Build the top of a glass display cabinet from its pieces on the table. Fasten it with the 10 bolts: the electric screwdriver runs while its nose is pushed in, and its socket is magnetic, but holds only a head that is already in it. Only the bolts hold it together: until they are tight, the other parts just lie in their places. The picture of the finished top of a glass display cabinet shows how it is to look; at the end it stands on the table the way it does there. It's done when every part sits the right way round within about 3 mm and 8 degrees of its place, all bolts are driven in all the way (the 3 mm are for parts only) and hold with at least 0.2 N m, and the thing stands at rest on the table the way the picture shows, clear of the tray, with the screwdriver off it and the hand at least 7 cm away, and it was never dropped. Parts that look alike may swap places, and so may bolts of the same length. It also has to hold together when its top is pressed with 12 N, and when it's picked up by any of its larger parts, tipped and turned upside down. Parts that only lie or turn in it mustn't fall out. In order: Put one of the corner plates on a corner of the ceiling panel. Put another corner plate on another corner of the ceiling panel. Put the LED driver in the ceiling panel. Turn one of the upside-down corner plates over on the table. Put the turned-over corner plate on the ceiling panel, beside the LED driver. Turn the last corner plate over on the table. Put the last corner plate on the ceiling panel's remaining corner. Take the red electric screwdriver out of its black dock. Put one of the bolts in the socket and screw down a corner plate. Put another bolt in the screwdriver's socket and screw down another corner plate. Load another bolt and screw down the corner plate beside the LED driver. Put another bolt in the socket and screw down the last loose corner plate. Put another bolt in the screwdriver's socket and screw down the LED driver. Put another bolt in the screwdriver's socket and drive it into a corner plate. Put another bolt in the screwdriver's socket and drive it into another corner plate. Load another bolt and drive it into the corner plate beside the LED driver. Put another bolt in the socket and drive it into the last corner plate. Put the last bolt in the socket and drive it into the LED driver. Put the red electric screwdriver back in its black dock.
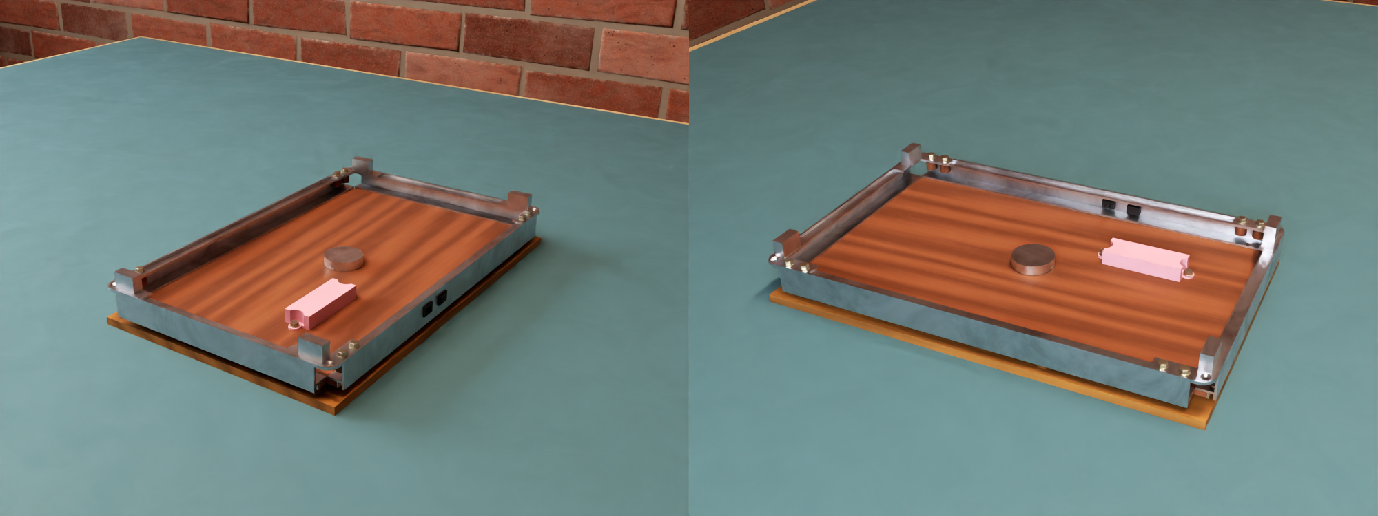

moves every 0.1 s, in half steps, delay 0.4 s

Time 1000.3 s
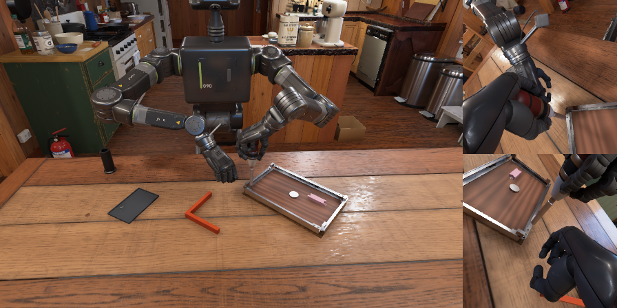C532 R495644439506600506572500431005t518533606i518561607m506543574r490540566l479539560e397583464 L517614433503600500595497470027t516474624i524433625m506432625r490457556l478458551e581594478

hold
hold
hold
hold
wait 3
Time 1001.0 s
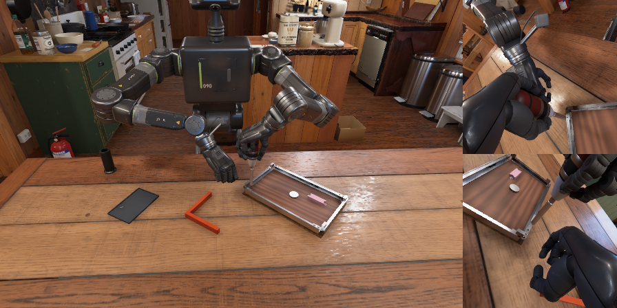C532 R495644439506600506572500431005t518533606i518561607m506543574r490540566l479539560e397583464 L517614433503600500595497470027t516474624i524433625m506432625r490457556l478458551e581594478

hold
hold
hold
hold
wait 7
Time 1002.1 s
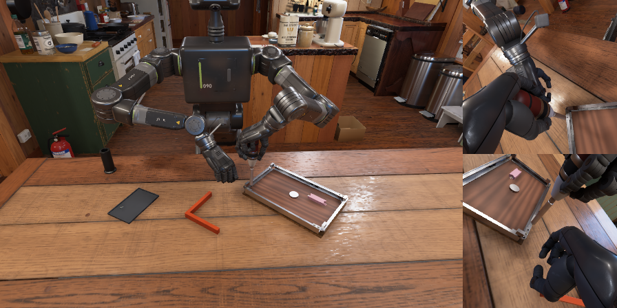C532 R495644439506600506572500431005t518533606i518561607m506543574r490540566l479539560e397583464 L517614433503600500595497470027t516474624i524433625m506432625r490457556l478458551e581594478

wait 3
L498498504
L496504505
L495510506
L495514506
L497514505
L499508502
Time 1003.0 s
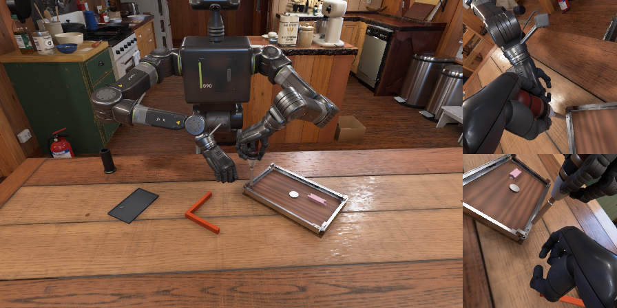C532 R495644439506600506572500431005t518533606i518561607m506543574r490540566l479539560e397583464 L517614433503600500595497470027t516474624i524433625m506432625r490457556l478458551e581594478

hold
L499496502
hold
hold
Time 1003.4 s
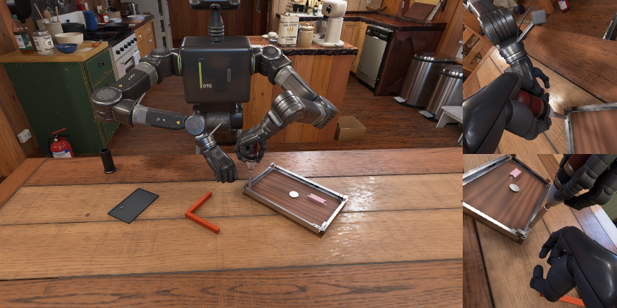C532 R494644439506600507572500431005t518533606i518561607m506543574r490540566l479539560e397583464 L516617434503600500595497470027t516474624i524433625m506432625r490457556l478458551e581596479

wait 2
L499498502
L499500502
L499502502
L499502502
L499502502
hold
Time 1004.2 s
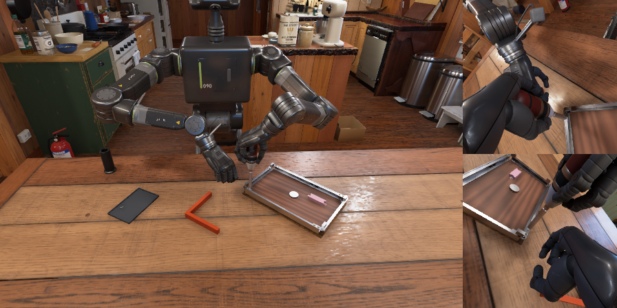C532 R495644439506600506572500431005t518533606i518561607m506543574r490540566l479539560e397583464 L516618434503600500595497470027t516474624i524433625m506432625r490457556l478458551e581596479

L498500504
hold
L499500502
hold
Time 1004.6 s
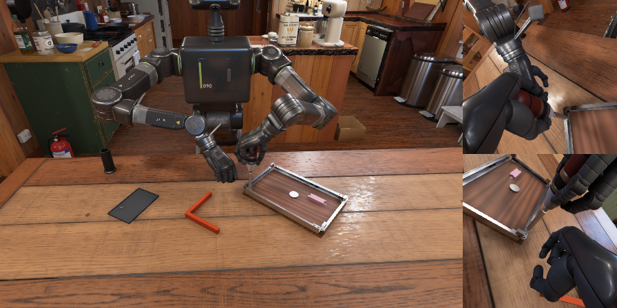C532 R495644439506600506572500431005t518533606i518561607m506543574r490540566l479539560e397583464 L516619434503600500595497470027t516474624i524433625m506432625r490457556l478458551e581597479

hold
hold
hold
hold
Le487520498
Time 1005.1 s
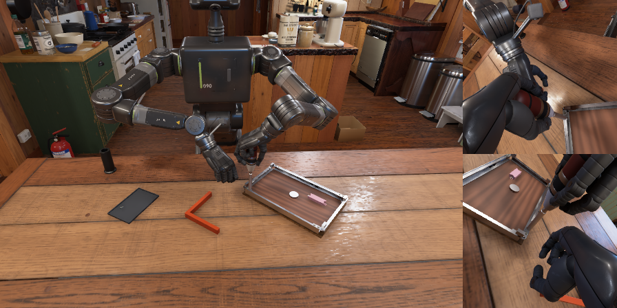C532 R495644439506600506572500431005t518533606i518561607m506543574r490540566l479539560e397583464 L516620434504600500595497470026t515474624i524433625m506432625r490457556l478458551e581597479

hold
hold
Li497516495
hold
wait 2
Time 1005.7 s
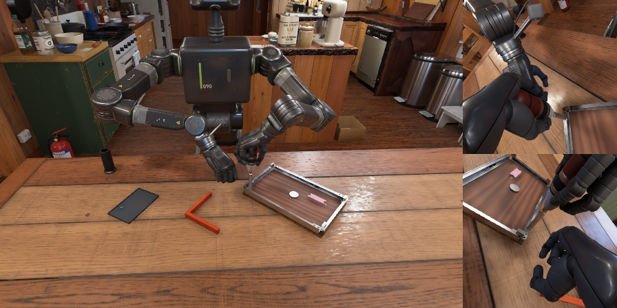C532 R495644439506600507572501431005t518533606i518561607m506543574r490540566l479539560e397583463 L516620434503600500595497470026t515474624i524433625m506432625r490457556l478458551e580600479

hold
hold
hold
hold
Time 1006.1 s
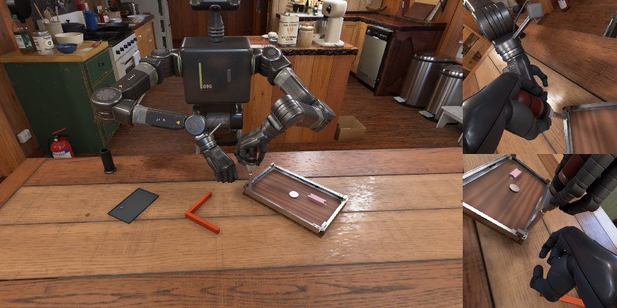C532 R495644439506600506572500431005t518533606i518561607m506543574r490540566l479539560e397583463 L516620434504600500595497470027t516474624i524433625m506432625r490457556l478458551e580599479

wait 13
L499500502
L499506502
L499508502
L501508503
L501508503
L499506502500502500500
L499506502
hold
hold
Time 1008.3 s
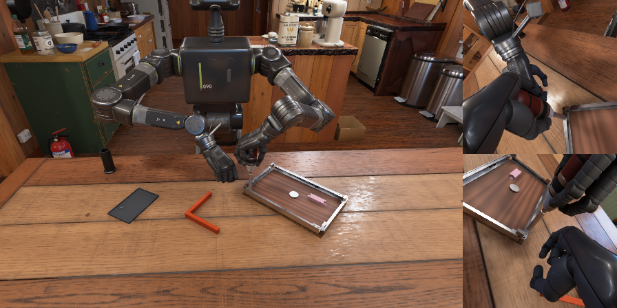C532 R494644439506600506572500431005t518533606i518561607m506543574r490540566l479539560e397583463 L516621434503600500595497470026t516474624i524433625m506432625r490457556l478458551e580600479

L501506503
L501508503t502470489
hold
L499506502
